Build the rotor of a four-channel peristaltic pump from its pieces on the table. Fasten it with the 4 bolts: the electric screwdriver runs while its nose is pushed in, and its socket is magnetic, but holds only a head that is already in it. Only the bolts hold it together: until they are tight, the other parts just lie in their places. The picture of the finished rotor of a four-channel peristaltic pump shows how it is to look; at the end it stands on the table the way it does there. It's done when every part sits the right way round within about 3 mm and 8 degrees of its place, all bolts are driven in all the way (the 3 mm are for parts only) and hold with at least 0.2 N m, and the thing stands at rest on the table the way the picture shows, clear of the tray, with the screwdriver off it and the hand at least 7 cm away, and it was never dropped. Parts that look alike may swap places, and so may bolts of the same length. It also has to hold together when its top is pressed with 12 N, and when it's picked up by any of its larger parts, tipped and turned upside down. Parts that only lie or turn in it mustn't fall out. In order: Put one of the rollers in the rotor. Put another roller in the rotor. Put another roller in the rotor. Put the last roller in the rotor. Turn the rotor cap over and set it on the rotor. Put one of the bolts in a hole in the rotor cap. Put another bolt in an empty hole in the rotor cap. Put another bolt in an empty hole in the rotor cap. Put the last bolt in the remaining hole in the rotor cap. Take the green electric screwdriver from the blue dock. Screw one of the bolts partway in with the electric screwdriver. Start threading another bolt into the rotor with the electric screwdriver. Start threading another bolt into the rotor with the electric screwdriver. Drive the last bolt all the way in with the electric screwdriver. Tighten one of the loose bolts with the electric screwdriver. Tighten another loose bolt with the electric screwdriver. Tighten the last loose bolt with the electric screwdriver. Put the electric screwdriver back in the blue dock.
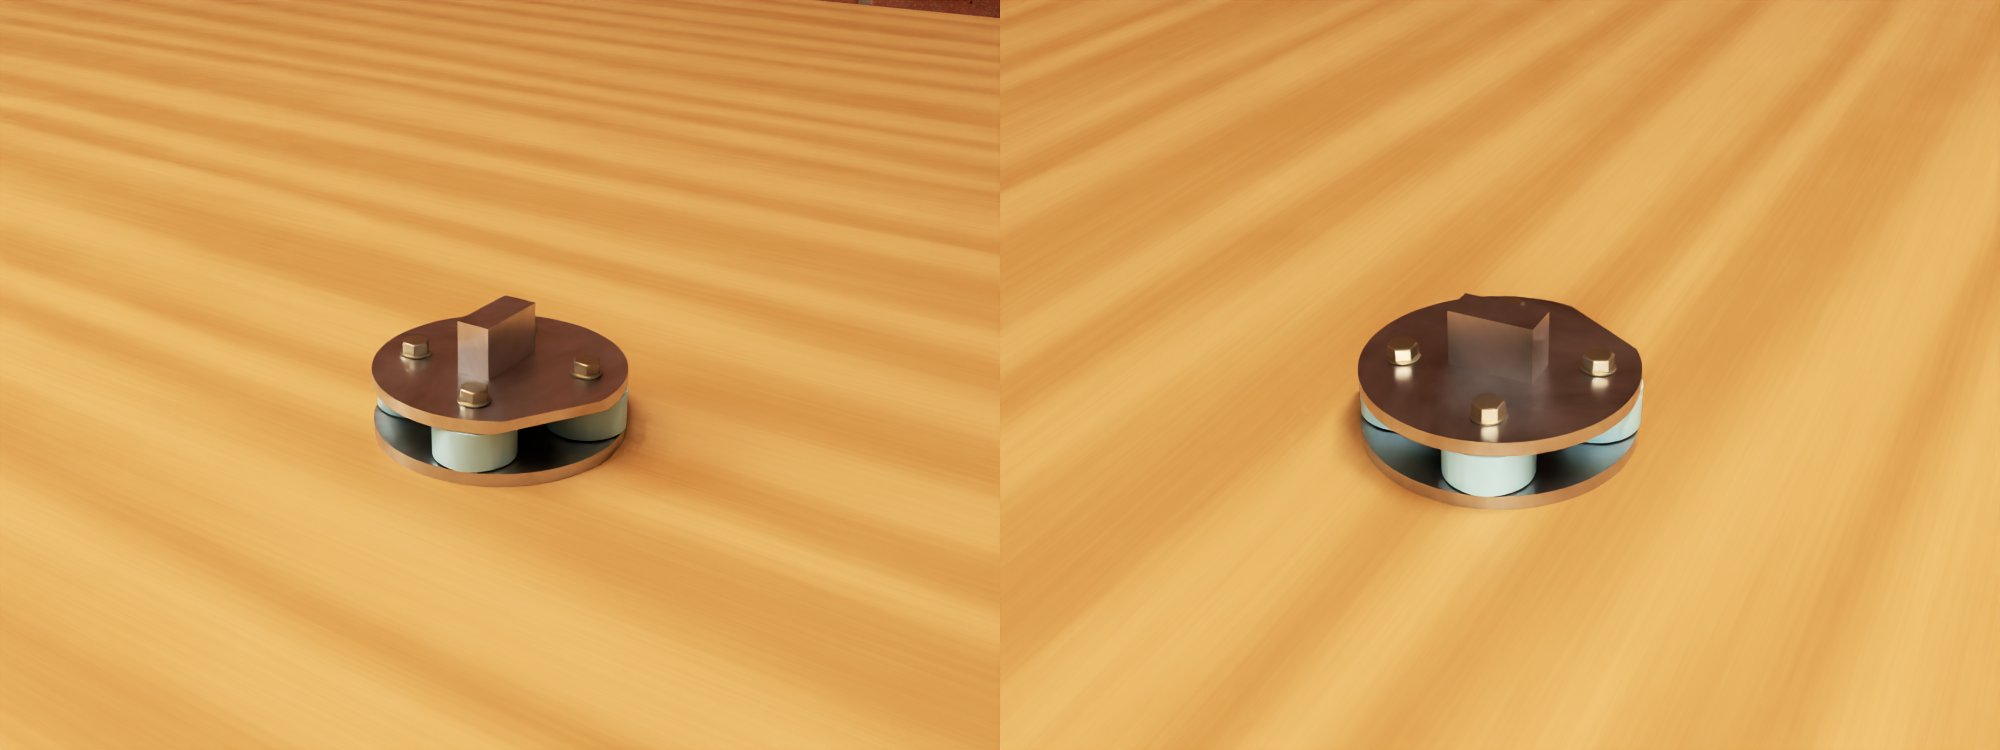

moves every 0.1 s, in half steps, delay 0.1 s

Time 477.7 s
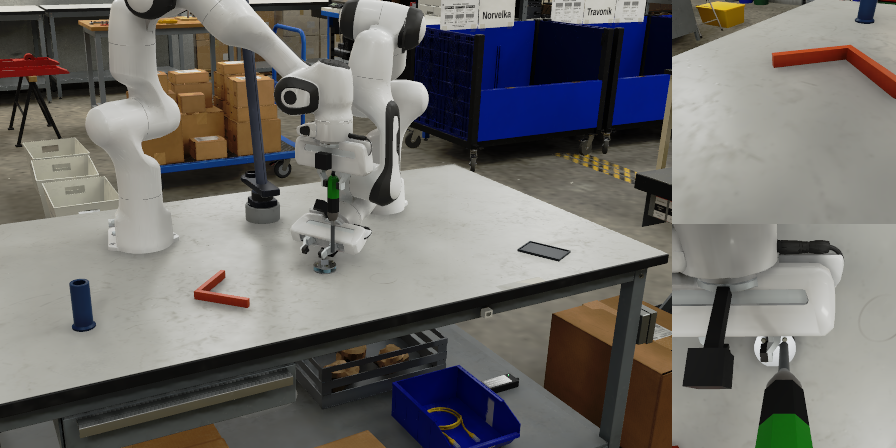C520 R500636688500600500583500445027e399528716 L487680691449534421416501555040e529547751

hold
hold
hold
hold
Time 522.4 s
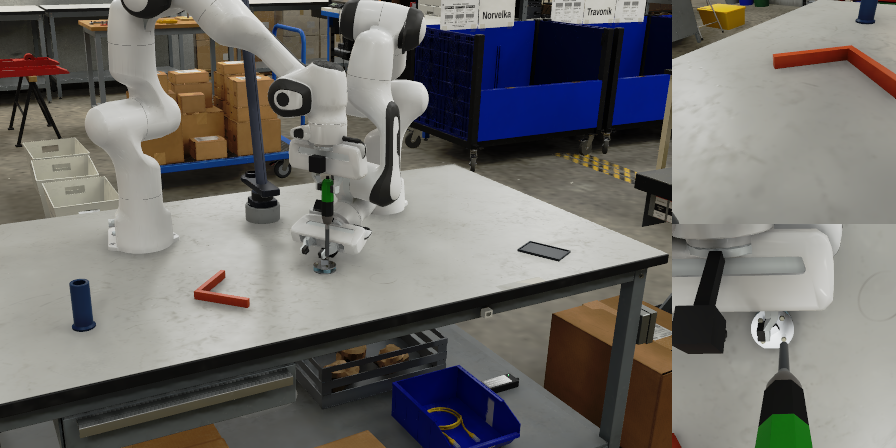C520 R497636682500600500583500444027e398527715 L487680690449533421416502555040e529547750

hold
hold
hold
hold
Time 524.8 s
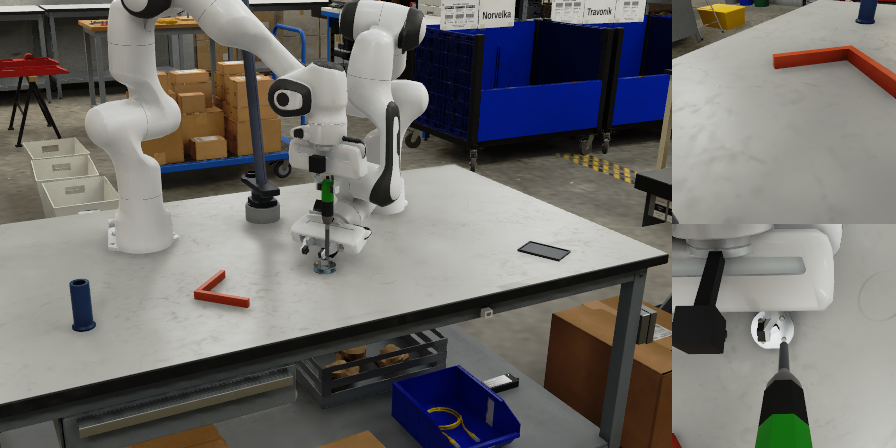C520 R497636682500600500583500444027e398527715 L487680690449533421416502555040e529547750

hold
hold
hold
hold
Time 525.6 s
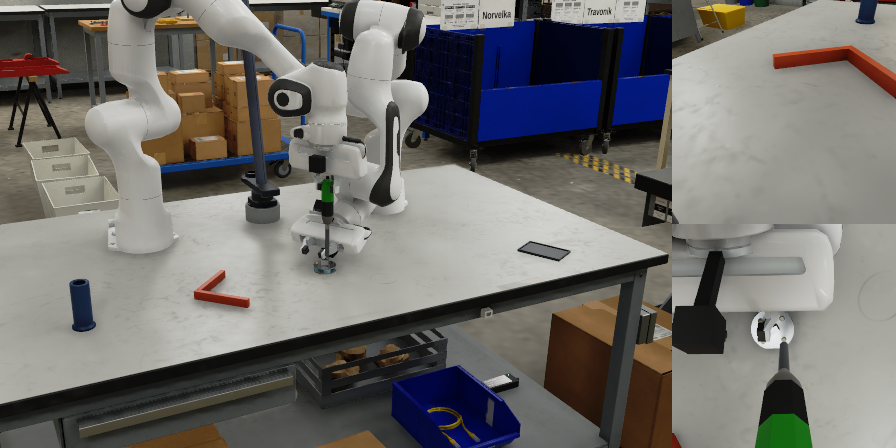C520 R497636682500600500583500444027e398527715 L487680690449533421416502555040e529547750

hold
hold
hold
hold
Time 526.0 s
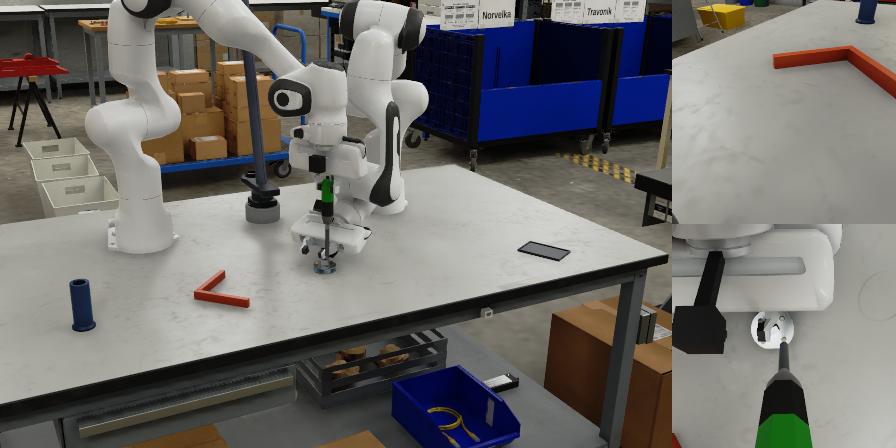C520 R497636682500600500583500444027e398527715 L487680690449533421416502555040e529547750

hold
hold
hold
hold
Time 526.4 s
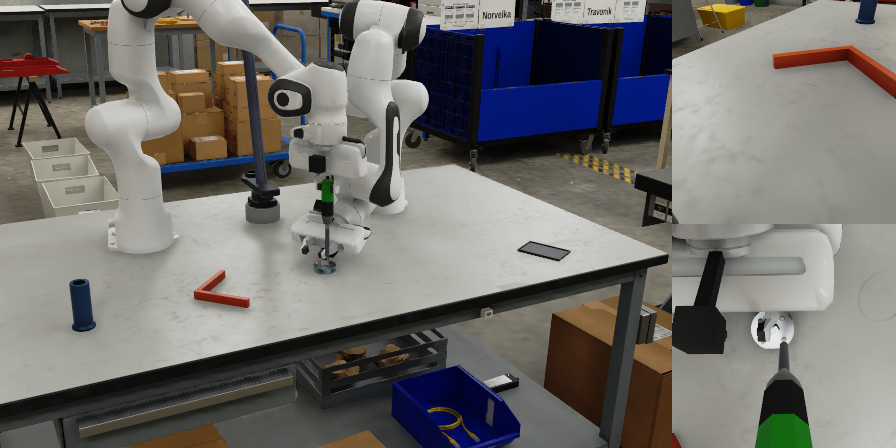C520 R497636682500600500583500444027e398527715 L487680690449533421416502555040e529547750

hold
hold
hold
hold
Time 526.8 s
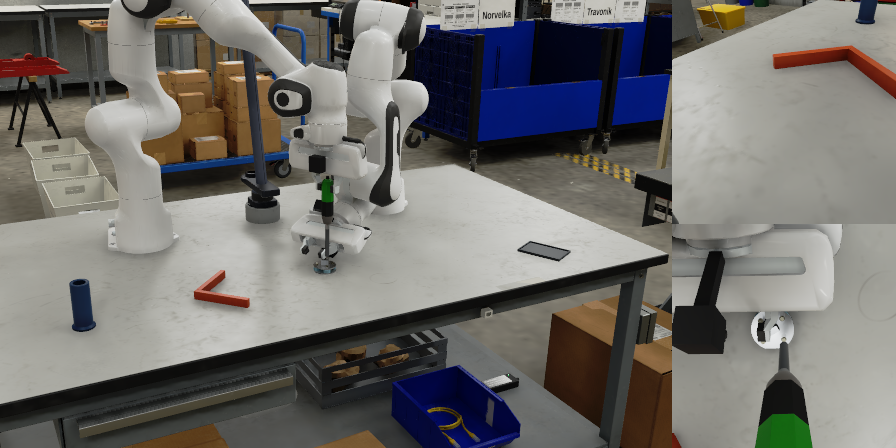C520 R497636682500600500583500444027e398527715 L487680690449533421416502555040e529547750

hold
hold
hold
hold
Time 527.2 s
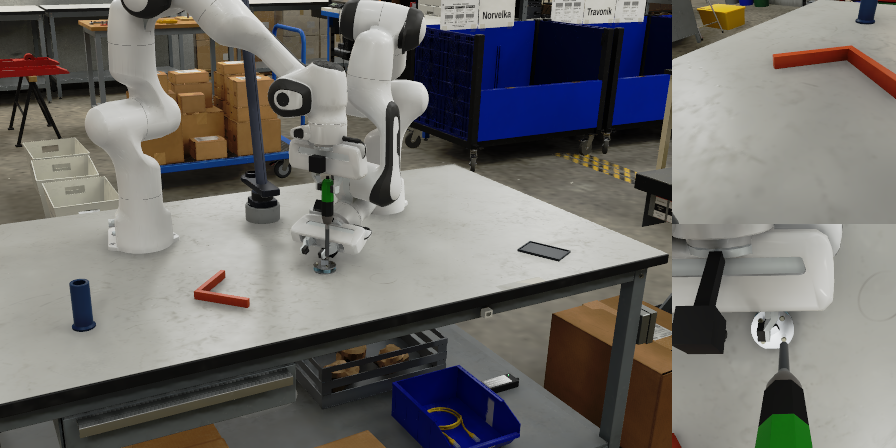C520 R497636682500600500583500444027e398527715 L487680690449533421416502555040e529547750

hold
hold
hold
hold
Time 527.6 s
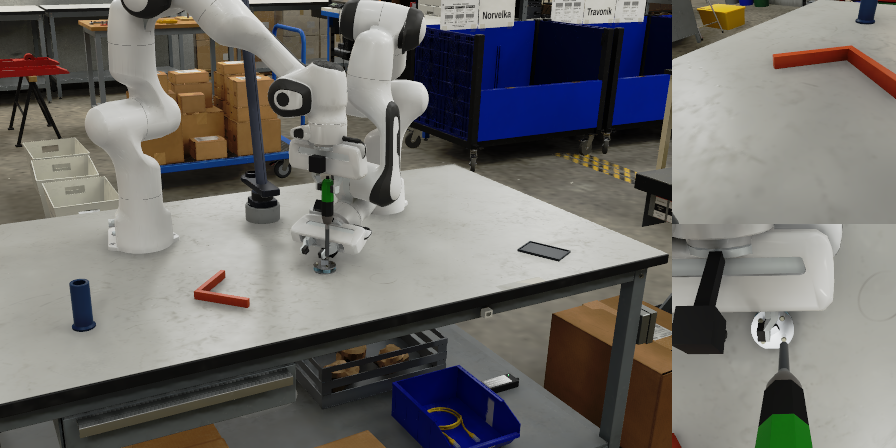C520 R497636682500600500583500444027e398527715 L487680690449533421416502555040e529547750

hold
hold
hold
hold
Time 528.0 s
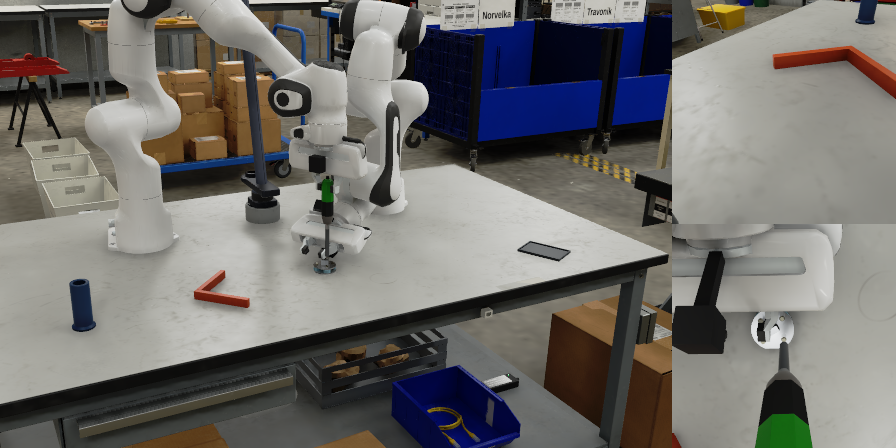C520 R497636682500600500583500444027e398527715 L487680690449533421416502555040e529547750

hold
hold
hold
hold
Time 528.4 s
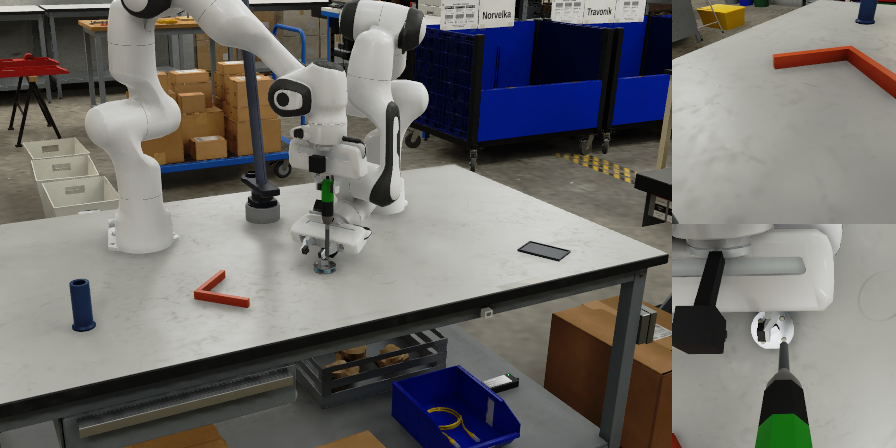C520 R497636682500600500583500444027e398527715 L487680690449533421416502555040e529547750

R500502500
R499510497
R499518497
R499520497
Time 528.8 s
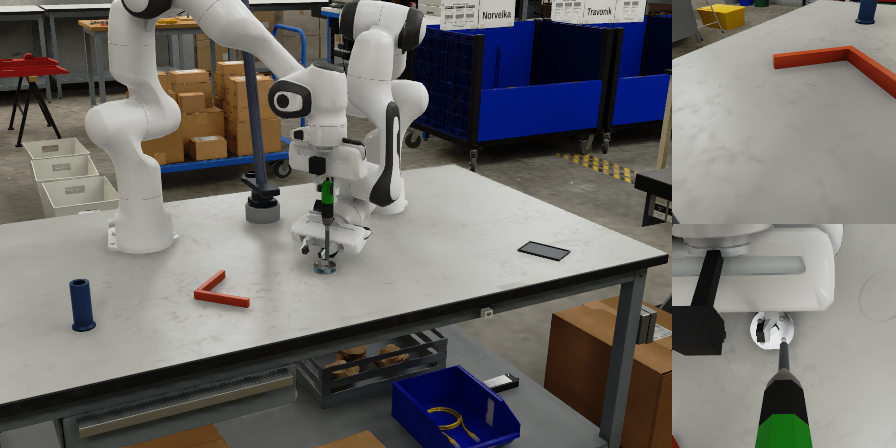C520 R496638682500600500583500444027e399528715 L487680690449533421416502555040e529547750

R500516500
R500512500
R500508500
R500506500
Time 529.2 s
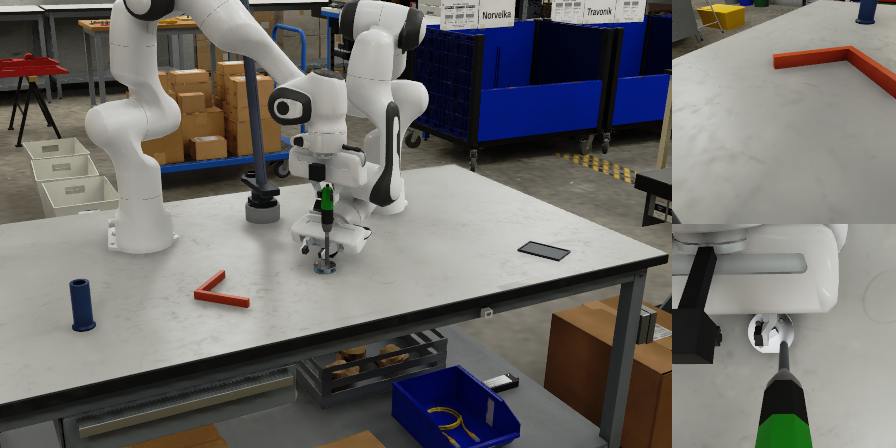C520 R496641682500600500583500444027e400528713 L487680690449533421416502555040e529547750

R500506500
R499506502
R499506502
R500508500
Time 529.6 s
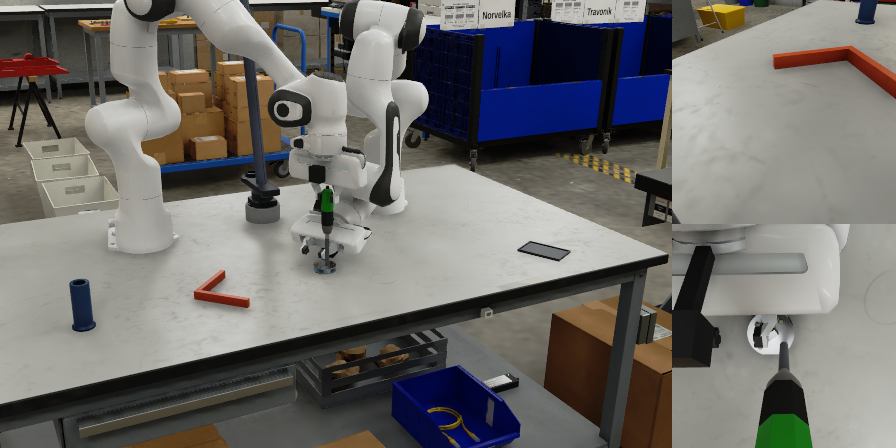C520 R496642682500600500583500444027e401529713 L487680690449533421416502555040e529547750

R500510500
hold
R497510501
R499510502
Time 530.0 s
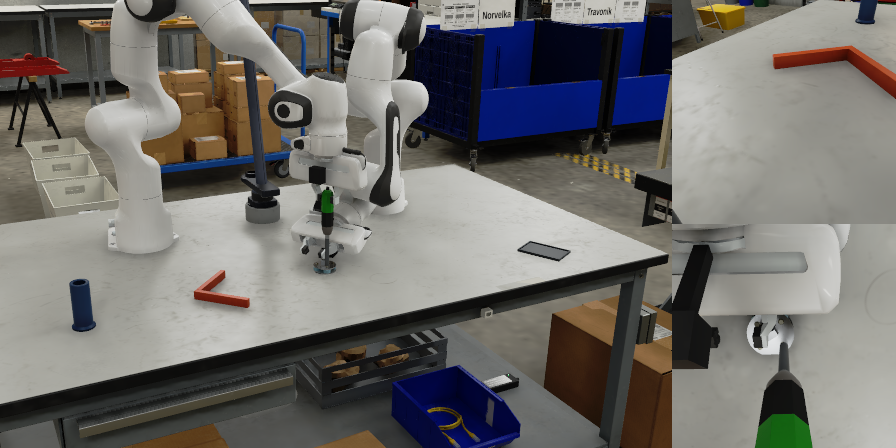C520 R496643682500600499583500444027e401529713 L487680690449533421416502555040e529547750

R501512503
hold
hold
hold
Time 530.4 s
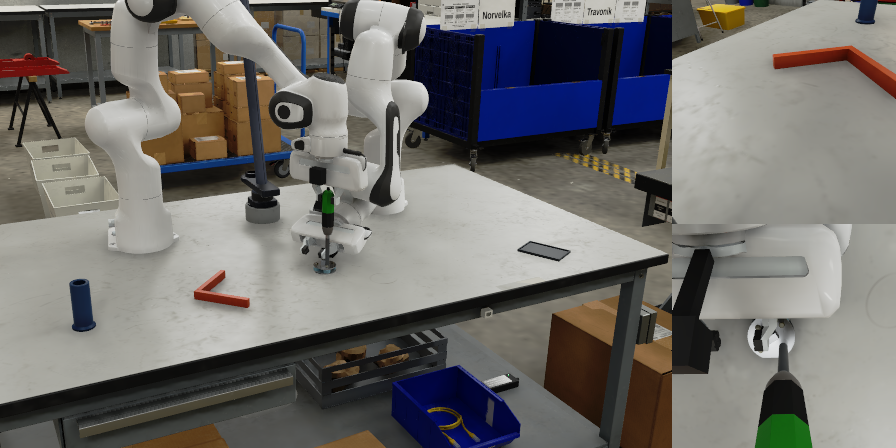C520 R497643682500600500583500444027e402529712 L487680690449533421416502555040e529547750

hold
R499510502
hold
hold
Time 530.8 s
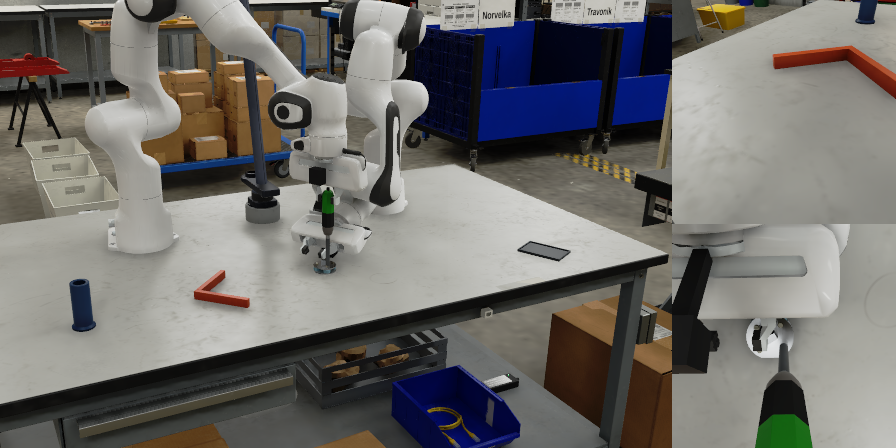C520 R497643682500600500583499444027e401529712 L487680690449533421416502555040e529547750

hold
hold
R496512499
hold
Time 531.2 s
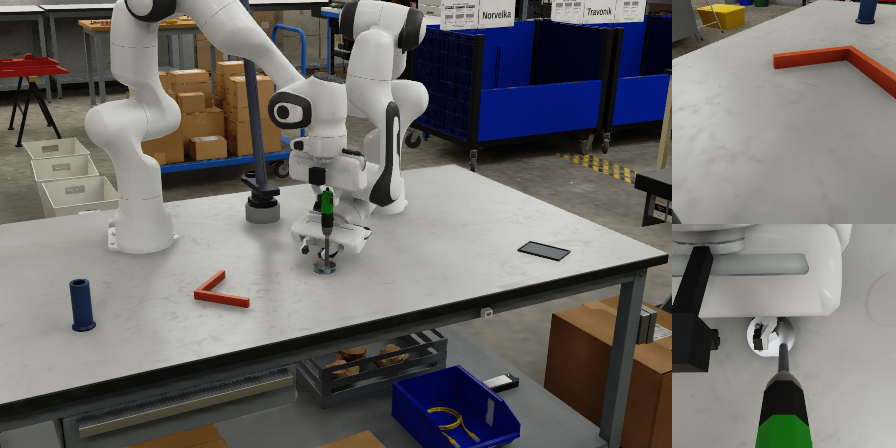C520 R496643682500600500583500444027e401529712 L487680690449533421416502555040e529547750

hold
R499508502
hold
R500510500
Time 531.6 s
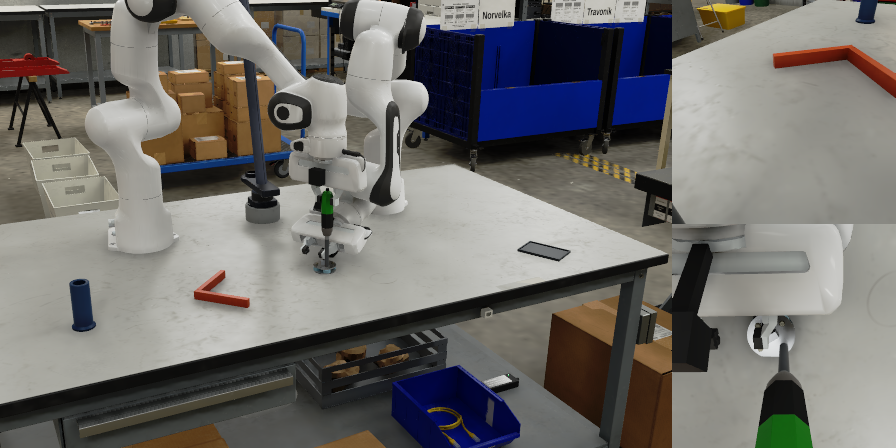C520 R496644682500600500583500444027e402529712 L487680690449533421416502555040e529547750

hold
hold
hold
hold
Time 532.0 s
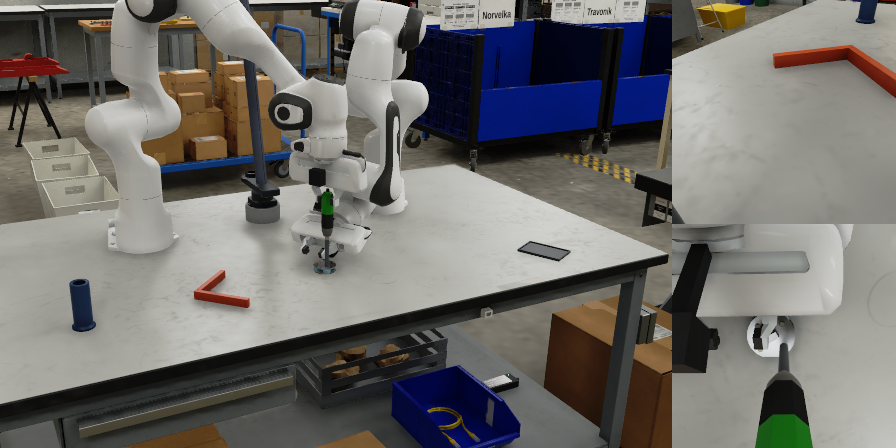C520 R497644682500600500583500444027e402529712 L487680690449533421416502555040e529547750

hold
hold
hold
hold
